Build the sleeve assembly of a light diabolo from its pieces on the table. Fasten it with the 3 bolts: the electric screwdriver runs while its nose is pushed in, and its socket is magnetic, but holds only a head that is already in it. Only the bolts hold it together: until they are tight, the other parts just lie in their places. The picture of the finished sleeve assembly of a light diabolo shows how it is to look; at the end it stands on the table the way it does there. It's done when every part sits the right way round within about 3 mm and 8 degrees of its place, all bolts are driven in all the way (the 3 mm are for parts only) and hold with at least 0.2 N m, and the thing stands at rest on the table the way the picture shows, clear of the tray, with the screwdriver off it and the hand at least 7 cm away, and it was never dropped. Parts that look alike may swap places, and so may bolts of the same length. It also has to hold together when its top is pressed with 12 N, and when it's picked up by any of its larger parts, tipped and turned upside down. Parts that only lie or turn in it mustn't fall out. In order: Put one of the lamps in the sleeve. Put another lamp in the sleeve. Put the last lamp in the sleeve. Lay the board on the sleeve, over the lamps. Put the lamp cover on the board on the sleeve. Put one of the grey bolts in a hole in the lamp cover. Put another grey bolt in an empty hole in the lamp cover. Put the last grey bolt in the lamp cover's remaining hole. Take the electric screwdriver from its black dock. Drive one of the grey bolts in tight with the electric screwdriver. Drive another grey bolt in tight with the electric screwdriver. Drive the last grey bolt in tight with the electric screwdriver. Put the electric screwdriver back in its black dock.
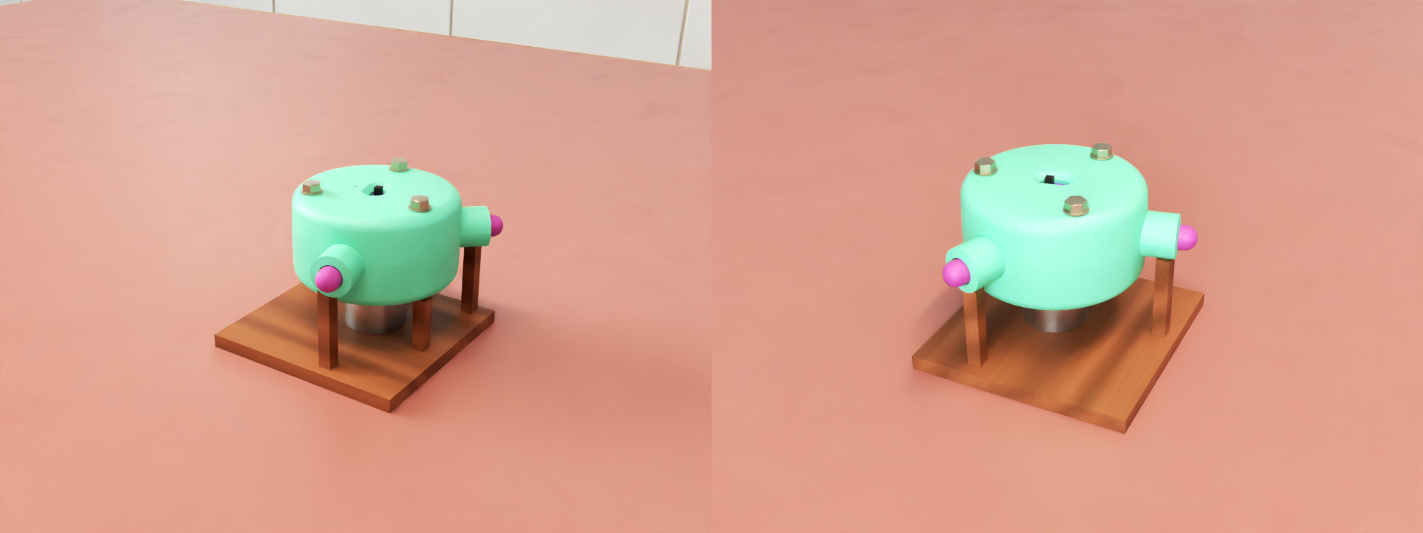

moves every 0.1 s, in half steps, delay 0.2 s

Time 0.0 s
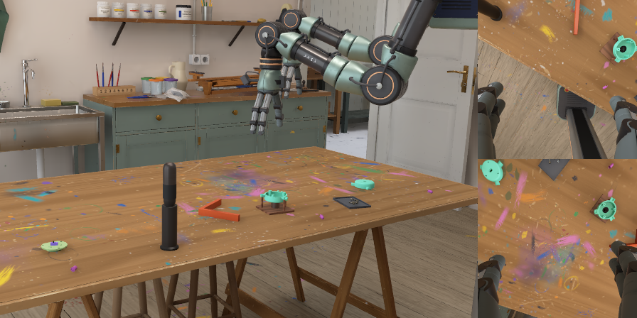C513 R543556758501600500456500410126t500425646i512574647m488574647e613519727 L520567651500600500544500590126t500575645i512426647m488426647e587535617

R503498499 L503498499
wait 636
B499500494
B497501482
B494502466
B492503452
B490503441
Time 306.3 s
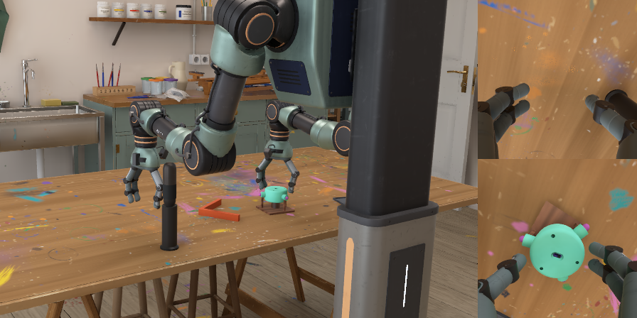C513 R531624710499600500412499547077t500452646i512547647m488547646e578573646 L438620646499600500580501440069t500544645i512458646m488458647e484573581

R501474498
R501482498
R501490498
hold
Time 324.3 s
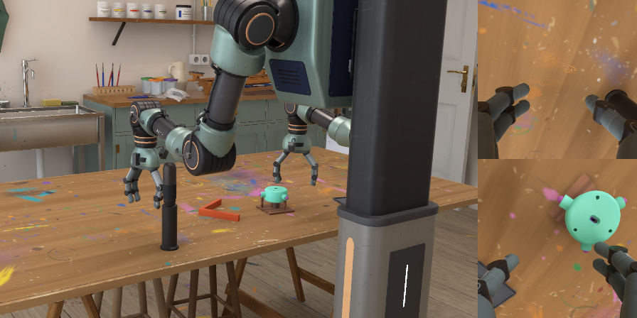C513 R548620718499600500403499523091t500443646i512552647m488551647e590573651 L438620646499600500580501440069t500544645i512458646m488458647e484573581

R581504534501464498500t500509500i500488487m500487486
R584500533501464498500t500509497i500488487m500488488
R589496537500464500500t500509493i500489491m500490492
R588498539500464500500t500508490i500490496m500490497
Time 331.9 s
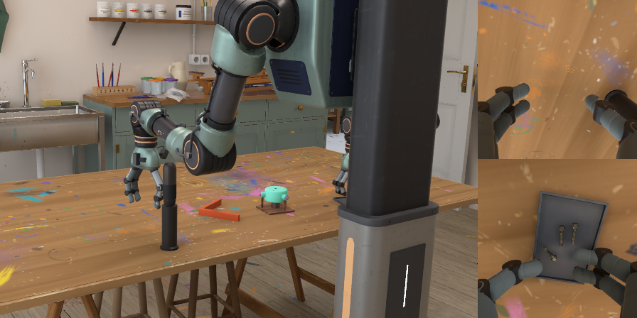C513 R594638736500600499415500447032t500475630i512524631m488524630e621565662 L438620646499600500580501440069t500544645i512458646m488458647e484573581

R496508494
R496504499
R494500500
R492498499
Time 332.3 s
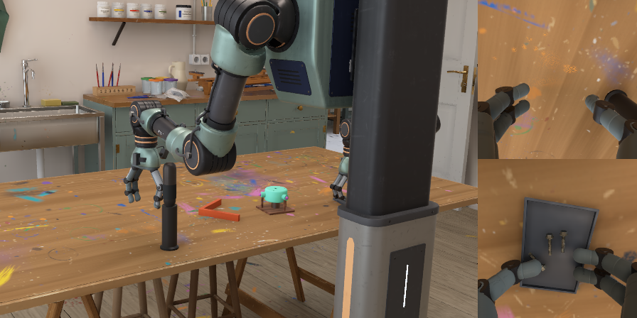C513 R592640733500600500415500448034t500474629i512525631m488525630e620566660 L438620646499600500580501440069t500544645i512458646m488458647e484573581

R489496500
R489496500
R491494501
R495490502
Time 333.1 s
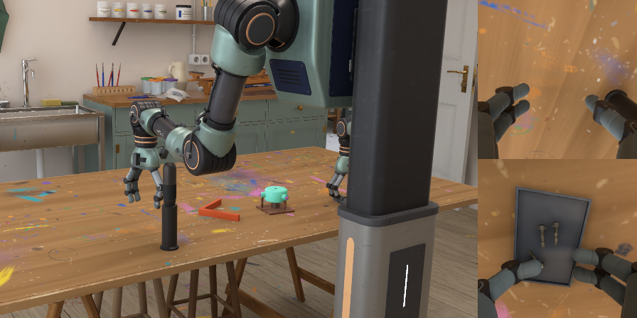C513 R589639735500600500415500447034t500474629i512525631m488525630e618566661 L438620646499600500580501440069t500544645i512458646m488458647e484573581

R519488513
R514490509
R509494503
hold
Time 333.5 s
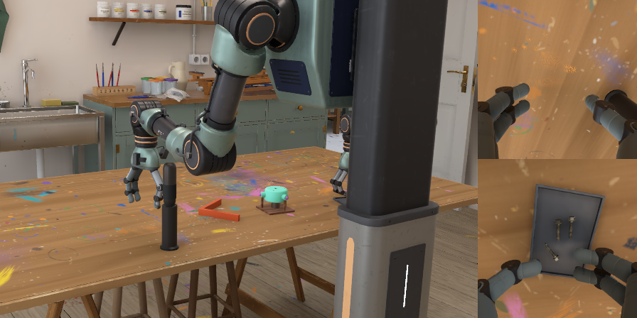C513 R593637738500600500415500447034t500474629i512525631m488525630e620564664 L439620646499600500580501440069t500544645i512458646m488458647e484573581

hold
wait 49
R498498499t500509500i500492500m500492500
R498500499500502500500t500513500i500488500m500488500
R498502499500504500500i500489500m500488500
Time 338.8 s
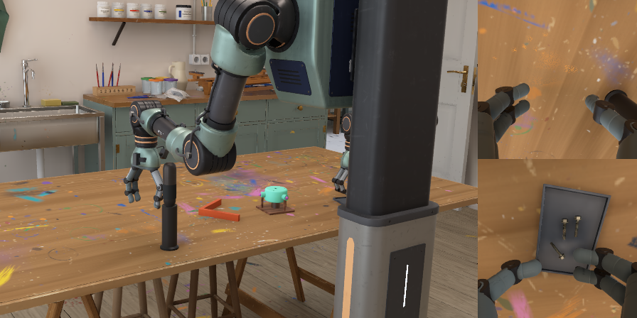C513 R594636739500600500415500447034t500474629i512525631m488525630e620564664 L438620646499600500580501440069t500544645i512458646m488458647e484573581

R499506497500504500500t500501499i500498499m500499499
R499510497500506500500t500504496i500496497m500496497
R501514498500506500500t500510493i500491495m500492495
R500512500500504500500t500511493i500490495m500490495
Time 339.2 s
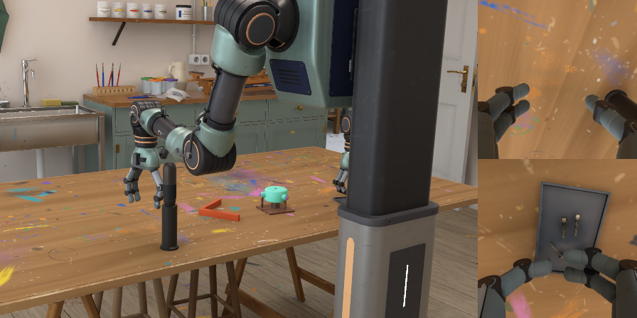C513 R594637739500600500414500449012t500485629i512514631m488514630e619564665 L438620646499600500580501440069t500544645i512458646m488458647e484573581

R500510500t500508496i500492497m500492497
R498506499500502500500t500504501i500496500m500495500
R499504497t500492507i500506505m500506505
R499502497
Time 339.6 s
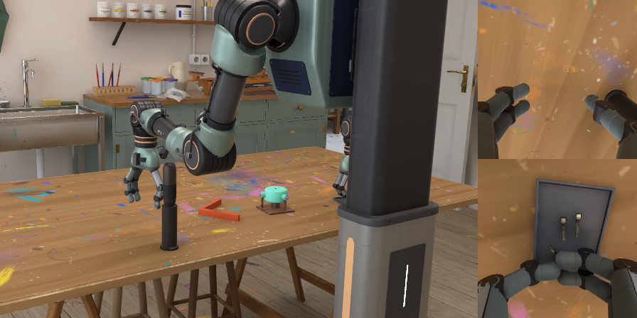C513 R594640739500600499412500452000t500495622i512506626m488506625e617564665 L438620646499600500580501440069t500544645i512458646m488458647e484573581

hold
hold
hold
hold
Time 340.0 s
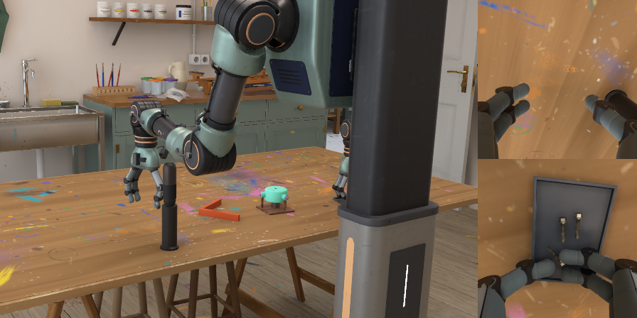C513 R593641739500600499412500453006t500488629i512511630m488511630e616564665 L438620646499600500580501440069t500544645i512458646m488458647e484573581

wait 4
R501498496
R501500498
R501500498
hold
R499500496t500502500i500499500m500499500
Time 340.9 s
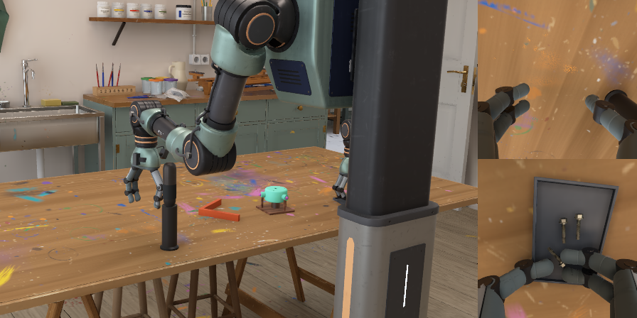C513 R594642739500600499412500452007t500487629i512512630m488512630e617564665 L438620646499600500580501440069t500544645i512458646m488458647e484573581

hold
R501500498t500504498i500497499m500498499
R501500498t500504497i500497498m500497498
Rt500504497i500497498m500497498
Rt500503499m500497499
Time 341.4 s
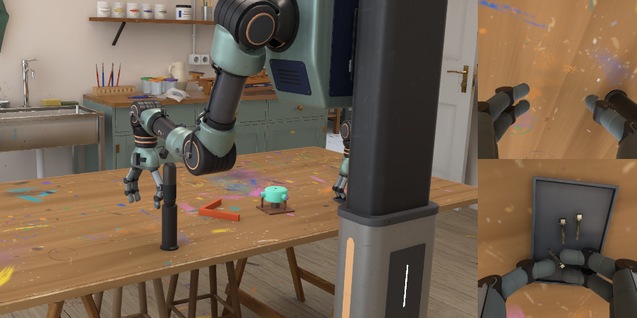C513 R594642739500600499412500452004t500489629i512510630m488511630e616564665 L438620646499600500580501440069t500544645i512458646m488458647e484573581

Ri500498500
R499498497
R501500498t500502500i500498500m500499500
Rt500501500
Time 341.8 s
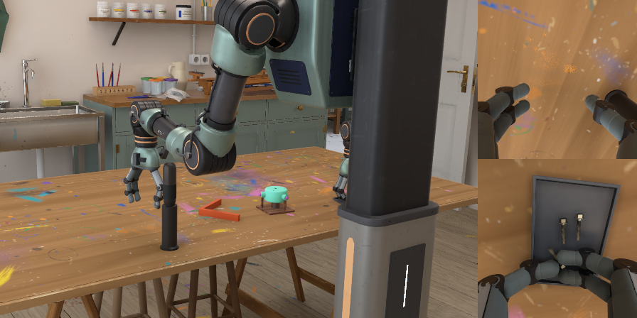C513 R594643739500600499412500452000t500493627i512508629m488508628e616564665 L438620646499600500580501440069t500544645i512458646m488458647e484573581

R501500498t500500501i500500501m500500501
R499500497i500499501m500500501
hold
Rt500501500i500499500m500499500
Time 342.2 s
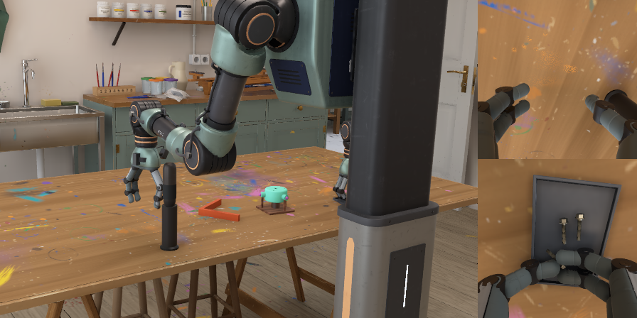C513 R594643739500600499412500452000t500494627i512507629m488507629e616564665 L438620646499600500580501440069t500544645i512458646m488458647e484573581

hold
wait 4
R501498498i500499500
hold
hold
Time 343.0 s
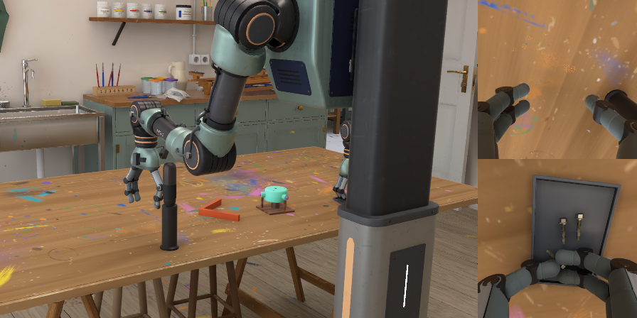C513 R594643739500600499412500452000t500494627i512506629m488506629e616564665 L438620646499600500580501440069t500544645i512458646m488458647e484573581

hold
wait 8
Lt500502500i500497500m500498500
R499494497 L504494506501496496500t500504500i500496500m500496500
R497486497 L511486517505492491500t500502500i500498500m500498500
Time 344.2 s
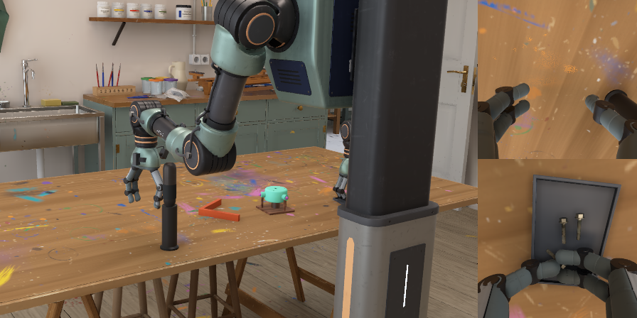C513 R594643739500600499412500452000t500494628i512506630m488506629e616564666 L438620646499600500580501440069t500544645i512458646m488457647e484573581

R488472493499496504500m500499500 L526472535508482484500t500506500i500494500m500494500
R474458488496490511500 L541462551512474474500t500502500i500497500m500498500
R456444482492484521500 L555452565512466466500t500509500i500491500m500491500
R439436475487478529500 L562446570514462462500t500502500i500498500m500498500
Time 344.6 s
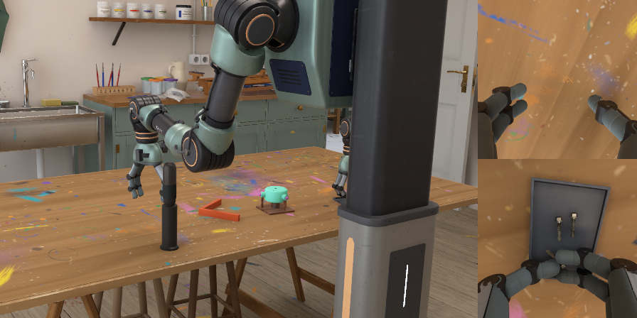C513 R592639739498600498413498451000t500494628i512506630m488506629e617564665 L442616651507600504585496447078t500548645i512453646m488453647e483571583

R424430468485474535500 L568442576513462460500t500509500i500491500m500491500
R419430466486472539500 L567442578510464457500t500501500i500499500m500499500
R414430462487472542500 L564442575506464455500t500509500i500491500m500491500
R409430463489472543500 L561444571506464455500t500503500i500499500m500499500
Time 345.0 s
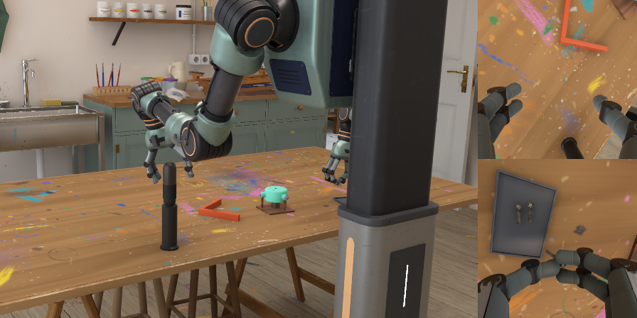C513 R578626733478597488425476439000t500494628i512506630m488506629e620563666 L456605667530594517592476470092t500555646i512446647m488446647e482567591

R407430464490472543500 L562444570504466455500t500508500i500492500m500492500
R409430464492474546500 L561446571501468451500
R410428467494474547500 L562446574499470451500
R412428472495476547500 L560448573497472450500
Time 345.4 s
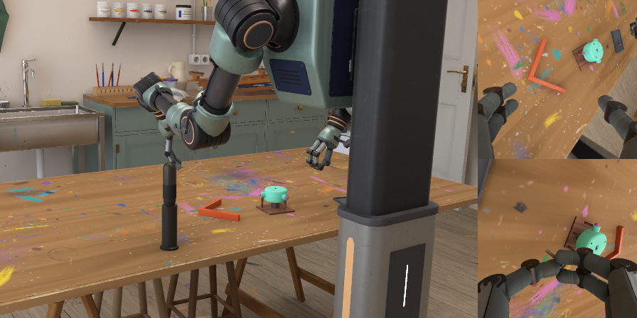C513 R558612726454585475450451428000t500494628i512506630m488506629e618562667 L470593683553579529584447491104t500562646i512440647m488440647e481561598

R408428473497478548500 L564446575495474449500
R407432470499480549500t500502499 L565446573493476449500
R414436468500484547500 L562450570493478450500
R426442469499486542500 L556454563493482455500
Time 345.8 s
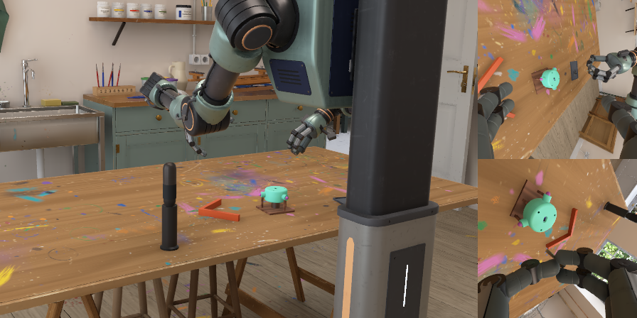C513 R539597720434565463482438424000t500494628i512506630m488506629e612562669 L484582700572558539560420509110t500564646i512437647m488437647e480554606

R445454476501490532500i500498499 L542464547495486466500
R463470484501494522500 L529474530496492477500
R480482491500496511500 L515486512498496487500
R493492495501498504500
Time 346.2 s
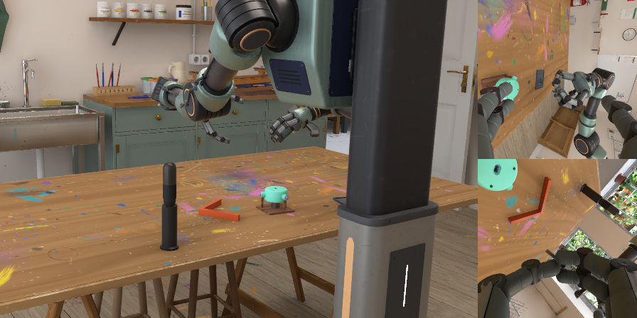C513 R525586715422546457506437423000t500494628i512506630m488506629e605564668 L495573712581538545533407519110t500564646i512437647m488437647e481547612

L499498496
hold
hold
hold
hold
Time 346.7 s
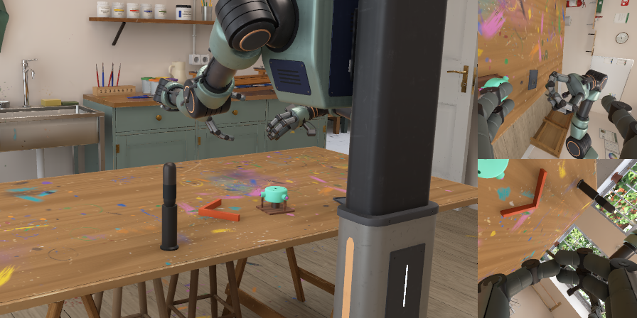C513 R523585715421543456509437423000t500494628i512506629m488506629e604564668 L496572713582535546529406519110t500564646i512437647m488437647e481545614

hold
R499502496 L499500496
R499512496e495512502 L499510496e497510501
R499526497e495528502 L499524496e499526502
R499538497e497542503 L501540496e499542502
R501546498e497550503 L501548498e499548502
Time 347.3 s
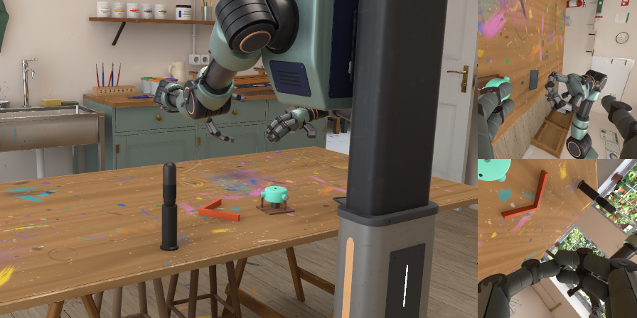C513 R523587714421543456509437423000t500494628i512506629m488506629e604565668 L496574713582535546529406519110t500564646i512437647m488437647e481546614

R501558498e497560501 L501560496e497558501
R501564498e497568503 L499564496500500500500e497566503
R499566496e497576503 L499564496e497572503
R499564497e498582506 L499564497e496576505
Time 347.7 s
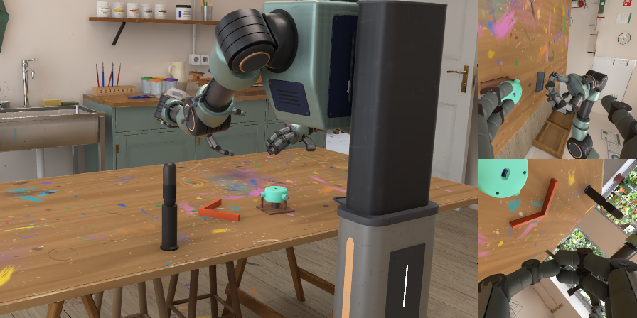C513 R523599715421543456509437423000t500494628i512506629m488506629e604574668 L496586713581535546529406519110t500564646i512437647m488437647e481556613

R499560497i500499500e499586508 L499562497e495578507
R498552499e501586509 L498554499e495576509
R500540500e501578509 L498540499e494568511
R500528500e500566511 L500526500e494556511
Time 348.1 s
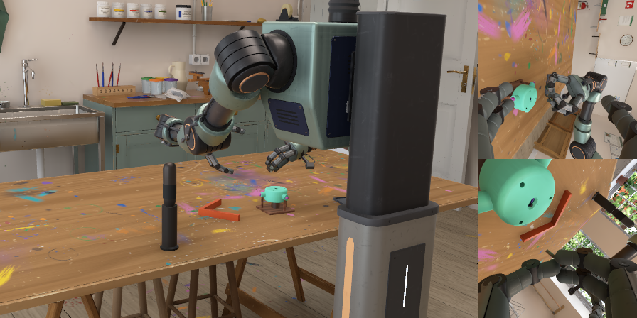C513 R523612714421543456509437423000t500494628i512506630m488506629e603585667 L496599713581535547529406520110t500564646i512437647m488437647e481567613

R501512498e500550511 L500512500e494540511
Re499530508 Le495522509
hold
hold
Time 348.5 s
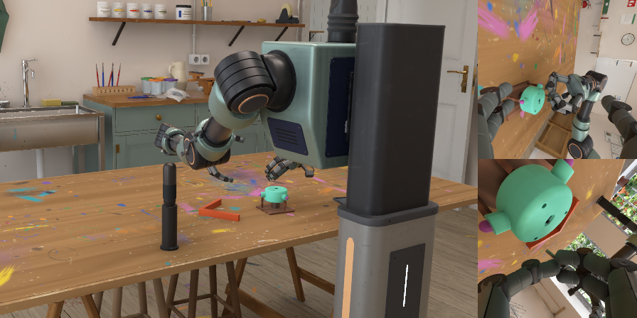C513 R523618715421543456509437423000t500494628i512506630m488506629e604595668 L496605713581535546529406520110t500564646i512437647m488437647e481576613

hold
hold
hold
hold
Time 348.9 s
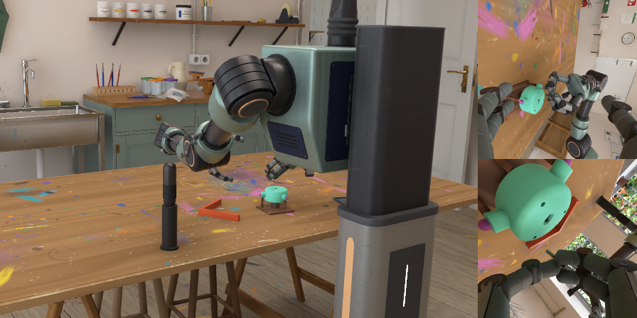C513 R523617714421543456509437423000t500494628i512506630m488506629e604596668 L496604713582535546529406520110t500564646i512437647m488437647e481578614

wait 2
R499502497
R499506497
R501510498
R501510498
